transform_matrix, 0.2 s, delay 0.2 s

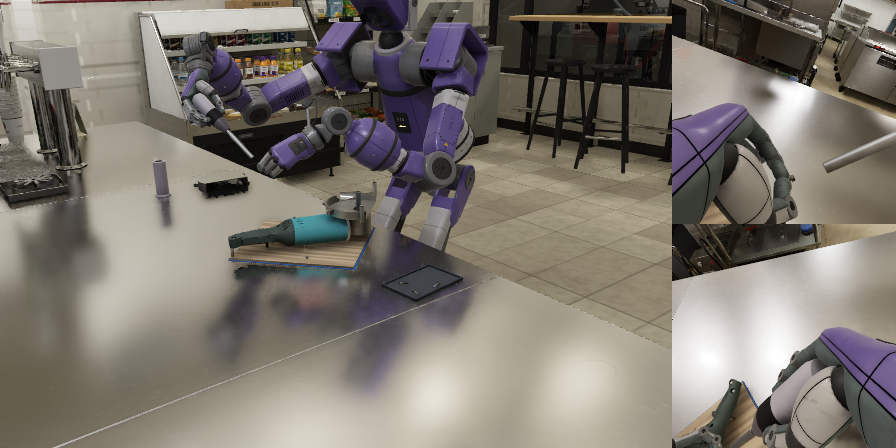R 594 -209 293, -7 78 -63, 84 -29 -45, 29, tips 15 23 124, 23 67 125, 6 68 125, -10 43 55. L 573 -64 168, 13 -76 -64, -98 -19 3, 0, tips 18 -39 106, 19 -51 108, 7 -45 63, -10 -43 56. Base. Camera 1621 1036 572, -72 -60 -34, -63 78 -2
right matrix: 0.531 0.844 -0.075 0.594 0.563 -0.286 0.775 -0.209 0.633 -0.454 -0.627 0.293; gripper: 0.029; thumb: 0.015 0.023 0.124; index: 0.023 0.067 0.125; middle: 0.006 0.068 0.125; ring: -0.010 0.043 0.055
left matrix: 0.149 -0.981 0.127 0.573 -0.621 -0.193 -0.760 -0.064 0.770 0.034 -0.638 0.168; gripper: 0.000; thumb: 0.018 -0.039 0.106; index: 0.019 -0.051 0.108; middle: 0.007 -0.045 0.063; ring: -0.010 -0.043 0.056
base: 0.000 0.000 0.000

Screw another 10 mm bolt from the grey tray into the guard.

right matrix: 0.530 0.844 -0.075 0.593 0.563 -0.285 0.775 -0.207 0.633 -0.454 -0.627 0.292; gripper: 0.014; thumb: 0.019 0.053 0.114; index: 0.021 0.052 0.120; middle: 0.005 0.054 0.120
left matrix: 0.105 -0.989 0.108 0.574 -0.618 -0.150 -0.772 -0.074 0.779 0.015 -0.627 0.169; thumb: 0.019 -0.049 0.101; index: 0.022 -0.039 0.098
